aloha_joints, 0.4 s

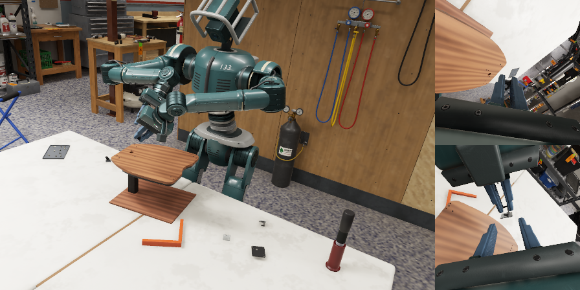R joints 84 26 -80 120 -137 97 31, 482 -43 347, 70 4 -71, 60 -58 56, 42. L joints 98 27 -102 82 -51 49 76, 529 -17 325, 2 -69 -73, 57 -59 57, 11. Torso joints 462. Base. Camera 1336 731 808, -80 -44 -41, -52 85 10
[1.710, 0.478, -1.783, 1.438, -0.884, 0.853, 1.323, 0.10, 1.460, 0.455, -1.398, 2.102, -2.383, 1.692, 0.550, 0.38, 0.462, 0.000, 0.000, 0.000]

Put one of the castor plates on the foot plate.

[1.706, 0.481, -1.787, 1.446, -0.896, 0.847, 1.296, 0.00, 1.455, 0.490, -1.397, 2.123, -2.362, 1.678, 0.518, 0.25, 0.465, 0.000, 0.000, 0.000]
